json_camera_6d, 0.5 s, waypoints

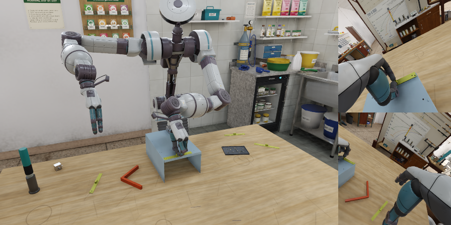R -340 52 1083, 1 93 37, 33 34 -88, 119, tips 21 -13 152, 30 130 154, 6 130 154. L 48 209 1129, 1 97 25, -48 -21 85, 0, tips 24 -47 133, 27 -70 135, 9 -56 78. Base. Camera 752, -1 -93 -37
{"right": {"position": [-0.340, 0.052, 1.083], "rotation": [0.943, -0.135, 0.304, 0.332, 0.343, -0.879], "gripper": 0.119, "thumb": [0.021, -0.013, 0.152], "index": [0.030, 0.130, 0.154], "middle": [0.006, 0.130, 0.154]}, "left": {"position": [0.048, 0.209, 1.129], "rotation": [-0.877, 0.132, -0.462, -0.480, -0.212, 0.851], "gripper": 0.000, "thumb": [0.024, -0.047, 0.133], "index": [0.027, -0.070, 0.135], "middle": [0.009, -0.056, 0.078]}, "base": [0.000, 0.000, 0.000]}

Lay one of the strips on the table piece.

{"right": {"position": [-0.340, 0.052, 1.083], "rotation": [0.943, -0.136, 0.304, 0.333, 0.343, -0.878], "gripper": 0.119, "thumb": [0.021, -0.013, 0.152], "index": [0.030, 0.130, 0.154], "middle": [0.006, 0.130, 0.155]}, "left": {"position": [0.046, 0.210, 1.131], "rotation": [-0.877, 0.132, -0.462, -0.480, -0.212, 0.851], "gripper": 0.000, "thumb": [0.026, -0.053, 0.129], "index": [0.028, -0.063, 0.131], "middle": [0.009, -0.055, 0.079]}, "base": [0.000, 0.000, 0.000]}
